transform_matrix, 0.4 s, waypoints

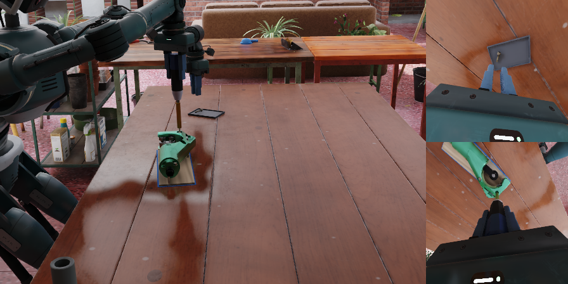R 477 19 236, 1 1 -100, -88 47 0, 31. L 509 416 84, 0 0 -100, 59 -81 0, 16. Base. Camera 631 -1541 591, -3 94 -34, 100 2 -2
right matrix: -0.467 -0.884 0.008 0.477 -0.884 0.467 0.006 0.019 -0.009 -0.004 -1.000 0.236; gripper: 0.031
left matrix: 0.806 0.592 0.002 0.509 0.592 -0.806 0.005 0.416 0.005 -0.002 -1.000 0.084; gripper: 0.016
base: 0.000 0.000 0.000

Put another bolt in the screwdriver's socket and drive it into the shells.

right matrix: -0.468 -0.883 0.002 0.478 -0.883 0.468 -0.002 0.020 0.001 -0.003 -1.000 0.230; gripper: 0.000
left matrix: 0.806 0.592 0.002 0.510 0.592 -0.806 0.005 0.416 0.004 -0.003 -1.000 0.084
